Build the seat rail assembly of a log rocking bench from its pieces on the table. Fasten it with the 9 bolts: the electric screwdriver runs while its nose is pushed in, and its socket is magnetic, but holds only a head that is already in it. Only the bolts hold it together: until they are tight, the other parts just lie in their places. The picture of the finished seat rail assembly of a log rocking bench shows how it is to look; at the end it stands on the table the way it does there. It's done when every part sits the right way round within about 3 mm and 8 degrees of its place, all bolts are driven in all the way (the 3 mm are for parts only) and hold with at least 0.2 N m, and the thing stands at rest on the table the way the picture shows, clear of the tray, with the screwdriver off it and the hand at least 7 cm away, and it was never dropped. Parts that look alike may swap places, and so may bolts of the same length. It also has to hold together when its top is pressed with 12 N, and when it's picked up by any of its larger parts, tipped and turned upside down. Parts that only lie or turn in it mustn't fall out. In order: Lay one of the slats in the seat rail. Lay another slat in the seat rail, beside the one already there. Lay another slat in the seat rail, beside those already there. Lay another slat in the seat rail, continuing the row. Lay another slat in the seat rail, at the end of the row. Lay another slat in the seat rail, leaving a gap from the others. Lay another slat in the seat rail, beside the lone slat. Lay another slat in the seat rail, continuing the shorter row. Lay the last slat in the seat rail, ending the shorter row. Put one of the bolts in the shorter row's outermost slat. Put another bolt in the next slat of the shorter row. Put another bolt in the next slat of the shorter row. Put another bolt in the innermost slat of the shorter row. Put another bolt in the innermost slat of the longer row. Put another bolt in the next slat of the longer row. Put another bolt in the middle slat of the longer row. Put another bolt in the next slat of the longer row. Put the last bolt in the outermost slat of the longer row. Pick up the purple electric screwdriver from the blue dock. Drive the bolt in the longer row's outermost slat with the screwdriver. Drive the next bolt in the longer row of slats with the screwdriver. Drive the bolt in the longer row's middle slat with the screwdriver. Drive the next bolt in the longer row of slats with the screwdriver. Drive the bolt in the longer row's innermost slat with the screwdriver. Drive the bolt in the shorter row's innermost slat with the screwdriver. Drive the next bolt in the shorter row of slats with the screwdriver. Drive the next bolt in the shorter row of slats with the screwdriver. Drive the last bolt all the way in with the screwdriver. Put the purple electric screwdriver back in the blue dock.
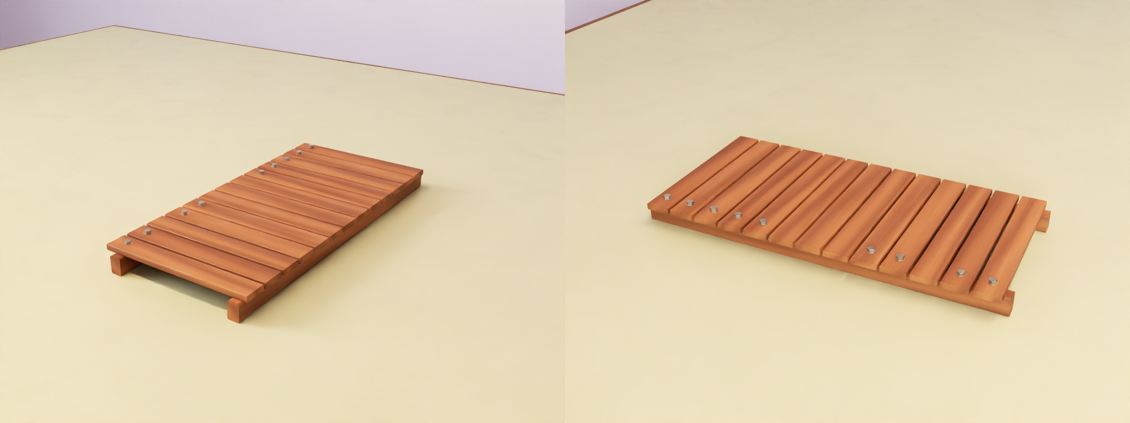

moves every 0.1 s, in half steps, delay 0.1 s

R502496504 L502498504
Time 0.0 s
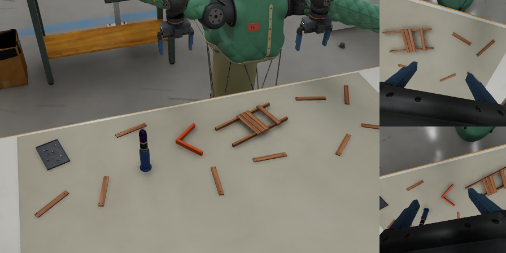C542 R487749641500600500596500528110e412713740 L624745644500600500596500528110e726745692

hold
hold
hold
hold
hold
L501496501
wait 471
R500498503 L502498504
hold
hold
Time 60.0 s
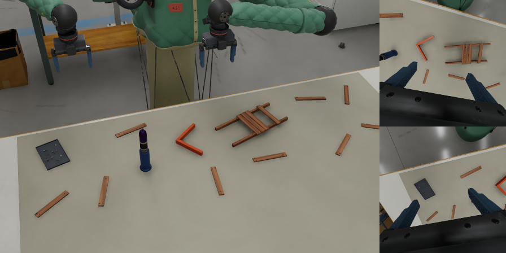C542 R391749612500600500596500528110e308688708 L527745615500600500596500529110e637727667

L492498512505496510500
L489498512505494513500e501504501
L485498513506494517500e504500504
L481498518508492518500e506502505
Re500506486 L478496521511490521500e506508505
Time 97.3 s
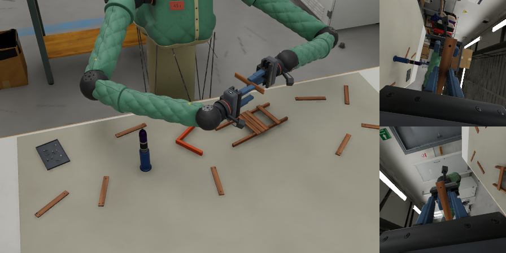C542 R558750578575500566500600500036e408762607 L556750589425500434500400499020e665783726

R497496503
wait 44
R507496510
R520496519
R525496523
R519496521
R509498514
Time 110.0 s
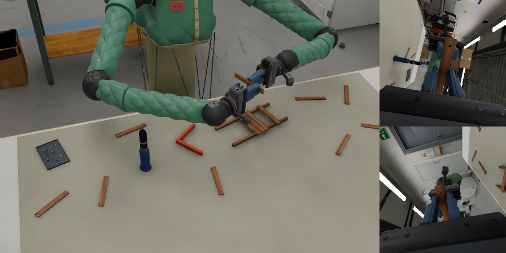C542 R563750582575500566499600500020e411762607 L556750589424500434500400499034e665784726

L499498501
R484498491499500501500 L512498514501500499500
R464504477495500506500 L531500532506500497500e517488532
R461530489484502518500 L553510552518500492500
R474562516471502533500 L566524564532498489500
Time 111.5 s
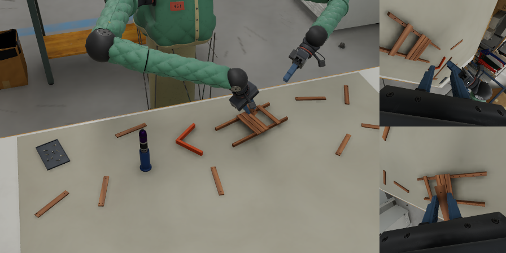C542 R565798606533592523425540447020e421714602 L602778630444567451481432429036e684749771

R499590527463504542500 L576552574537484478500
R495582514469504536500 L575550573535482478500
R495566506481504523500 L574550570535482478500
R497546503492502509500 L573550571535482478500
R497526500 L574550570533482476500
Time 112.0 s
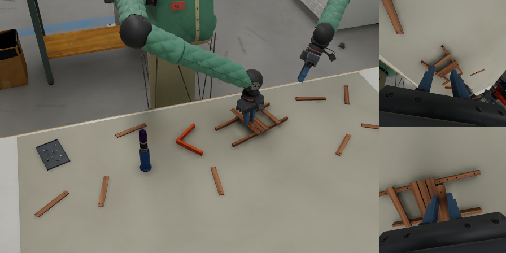C542 R565820611503600496417500445020e451702605 L624793650465589470484463409036e684741784

R497510500 L579552568530480474500
L577560567530480474500
L567568563530480474500
L551576548526482475500
L532580530520484478500
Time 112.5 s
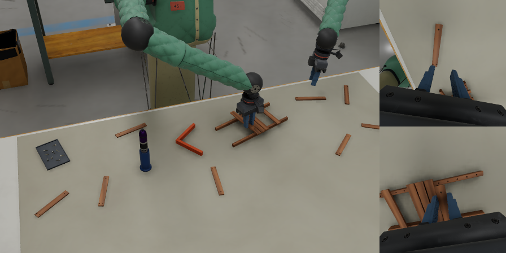C542 R565823611503600496417500445020e453704604 L644809668491599493497492400036e683737792

L510568515512490484500e503528467
L499552504505496491500
L497528500
R497494503
hold
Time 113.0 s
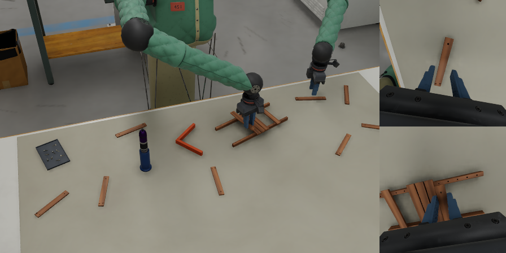C542 R565823611503600496417500445020e453705604 L647824670500600500503500400036e684742788

hold
hold
hold
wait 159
R500502500 L496502502
R508514494 L496520502
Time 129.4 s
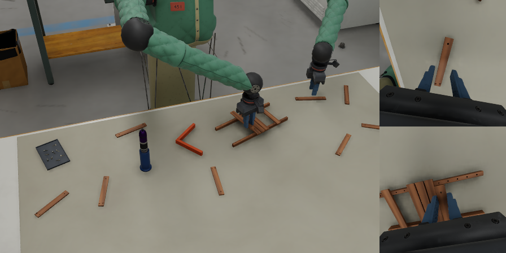C542 R565823611503600496417500445020e453705604 L647824670500600500502500400036e684742788

R512522490501500501500 L496536502
R510518493 L496540502
R503510500 L497532500
R499508501 L497520500
R497506503 L497510503
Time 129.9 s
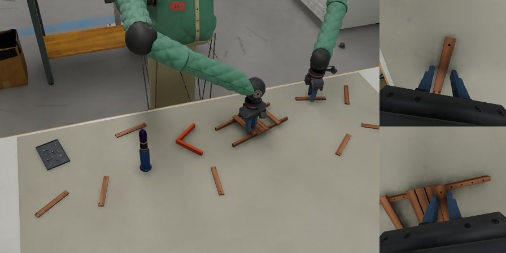C542 R567828609502600497417500445020e456709604 L646833670500600500502500400036e684744786

hold
hold
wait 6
R497496500499500499515 L497496500500500500479
R497496500499500499505
hold
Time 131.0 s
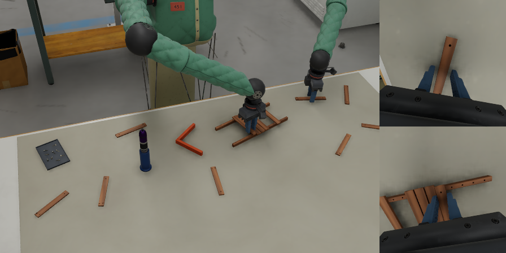C542 R567829609503600497417500445020e456709604 L646834670500600500502500400034e684745786

R499498501
hold
hold
hold
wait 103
R499486501503500497500 L499484501
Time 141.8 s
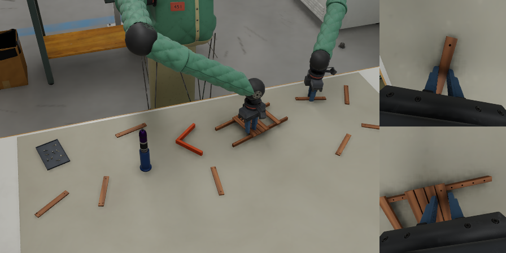C542 R567829609503600496417500445025e456709604 L646834670500600500502500400020e684745786

R500464503505500494500 L499460501
R504444504514500485500 L494432497495500506500
R507434507529498469500 L484412485485502516500
R510432501538500456511 L472404468478502526500
R508432491541502453500 L455406452473502532500
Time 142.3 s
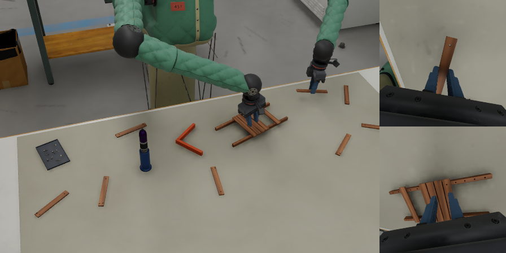C542 R569817610519598511419522446025e445711602 L644819668493599493502493400020e684740790

R509432481544502453500 L444416437469502536500
R510436474544504456500 L441432426467502535500
R512436467547506456500 L436438416466502537500
R512438467548506457500 L432442417466502537500
R509442462548506460500 L431442419466502537500
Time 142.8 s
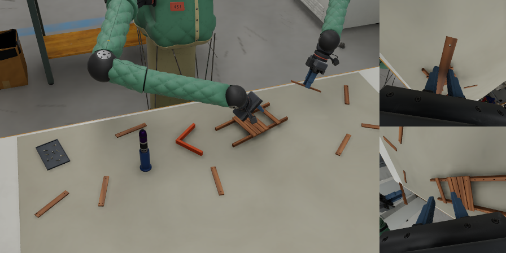C542 R572800604555571544436570467036e420736601 L629800649462587467506467406020e684739789

R508442456551508463500 L431440419464502535500e501530452
R507444454554508468500 L431438419464502535500
R508446453559508473500 L431438419466502537500
R511448453560508480500 L431440422466500537500
R514446453561508491500 L432436420464500535500e494558434
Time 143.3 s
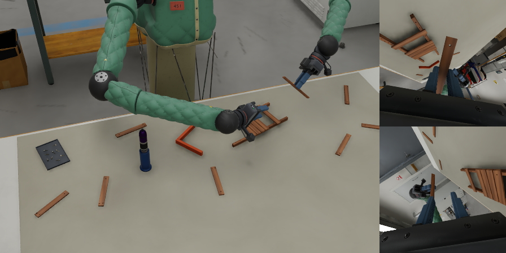C542 R575785591573525563458590512036e417763606 L611785627437556446519444419020e684747779

R523446464560506504500 L431436422464500535500
R535452486556504514500 L432440420466500534500
R541466509543502516500 L431450424467500532500
R539484520522500509500 L433460431470500532500e460618416
R526492522509500503500e535502497 L439472443474500528500
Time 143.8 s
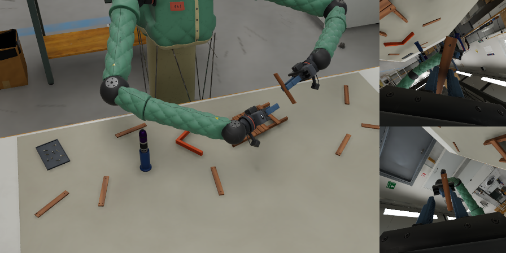C542 R583775586576500566454572553036e427769607 L594770606425516435538431438020e680765762

R512496514 L452484458482498519500
L468492476492498509500
L481494491
L493496499497500500500
hold
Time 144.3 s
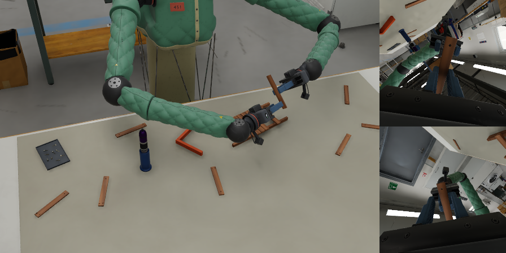C542 R586775588576499566454570554036e429768606 L585767598425501434547430446020e674782751

hold
hold
hold
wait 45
R500496506
R510494515499500501500
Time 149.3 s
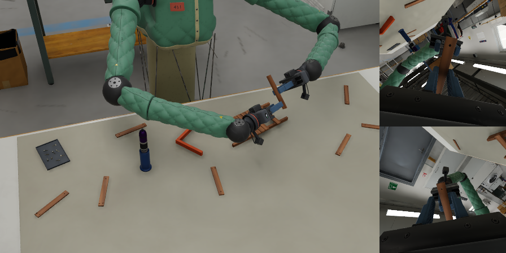C542 R586775588576499565454570554036e429768606 L585767598425500434547429447020e673783751

R518494525
R519496523499500501500
R513498515499502501500
hold
hold
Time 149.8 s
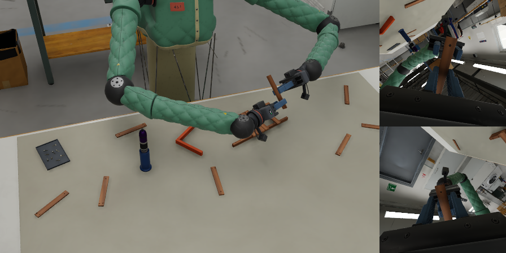C542 R591775593576501565453570553036e431768606 L585767598425500434547429447020e673783751

R496496502500500500480
hold
hold
hold
hold
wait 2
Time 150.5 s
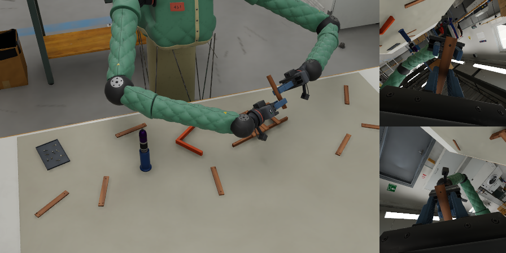C542 R591774593576501565453570553028e431768606 L585767598425500434547429447020e673783751

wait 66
L496496502500500500516
hold
hold
hold
R494498497497500500500 L503498506501500499500
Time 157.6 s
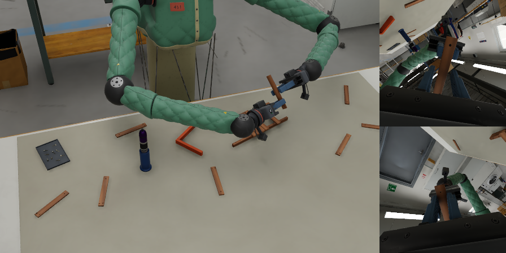C542 R591774593576501565453570553020e431768606 L585767598425500434547429447036e673783750

R478500485493500502500 L523500519506500497500e509484514
R460504476485500508500 L546504530514500497500
R447520489465498517500 L566516529532498492500e524444530
R444536510448496523500 L583532520552496486500e525430518
R449548526441496527500 L592544504560492482500
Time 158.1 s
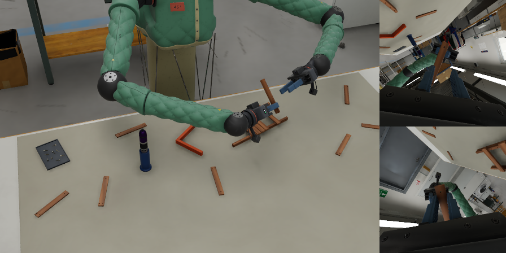C542 R582778590575520564447575539020e425761604 L597771603426515435544438435036e677774757

R457552534442494530500 L593552488560490482500
R463550537444490530500 L594552481559486481500
R463548537446486532500 L597552481559482478500
R462550541444484533500 L597550484560478477500
R463548539446482534500 L594546487556476476500
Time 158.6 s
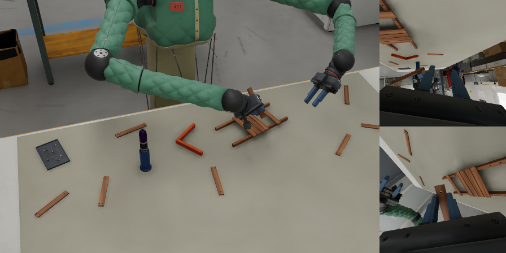C542 R572793599558568546426567495020e418734602 L623785600440561448547473416036e681757754

R464550538449480537500 L596548488554474474500
R467552535452480537500 L597550490551472474500
R470556529453478538500 L593552488549470471500e485486420
R474558522455478540500 L592554487547468467500
R479562513460478540500e624444517 L584560486546466466500
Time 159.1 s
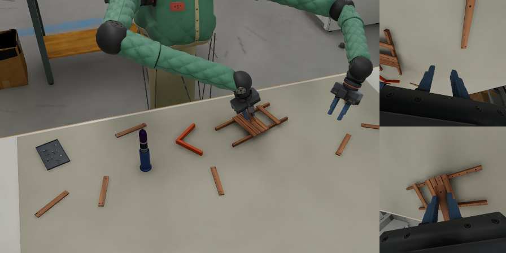C542 R563808608523596515414528456020e431706603 L650800596469591473565500424036e680752739

R483562506467482535500 L570570489541466465500
R492552503481490520500 L547576494534472466500
R497538503493496507500 L523574499525478474500
R497520503 L504562501515488484500e479518453
L496542502
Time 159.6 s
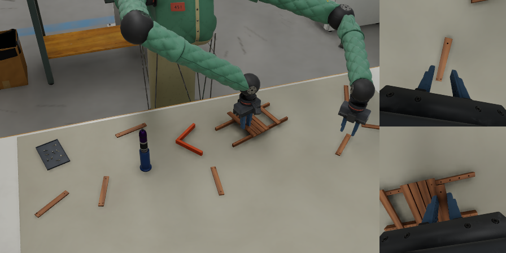C542 R561823609502600497417500444020e452698606 L665819594499600500583501445036e674752722

L496518502500500497500
hold
L497498500
hold
hold
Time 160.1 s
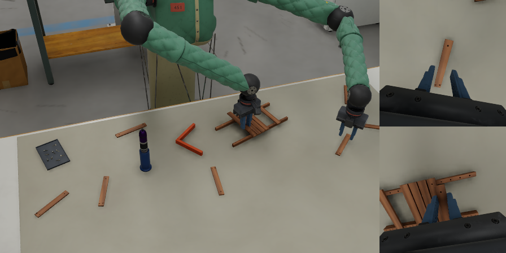C542 R561823609502600497417500444020e453698606 L665824594501600501584500445036e674753720

hold
hold
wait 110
R497498500
R501508493 L497510500
R504522484499502499500 L497530497499500501500
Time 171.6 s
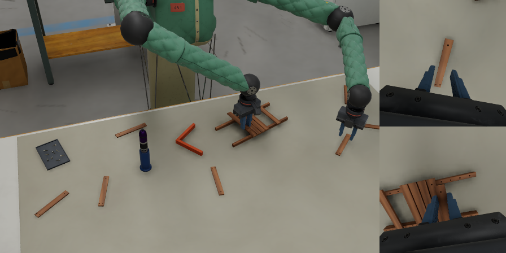C542 R561823609502600497417500444020e453699606 L665824594501600501583500445036e674753720

R504524487 L496540496
R503516494 L496536499
R500508500 L497524500
R497506503 L499512501
R497504503 L497502500
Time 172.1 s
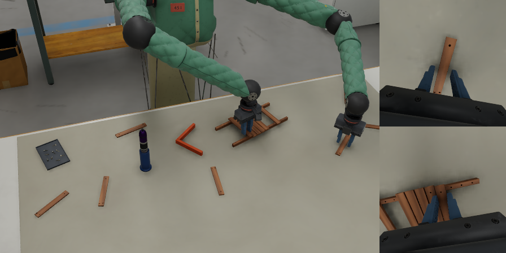C542 R562828606503600497417500445020e454703605 L665833593500600500583500445036e672757719

hold
hold
hold
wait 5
R500496500
hold
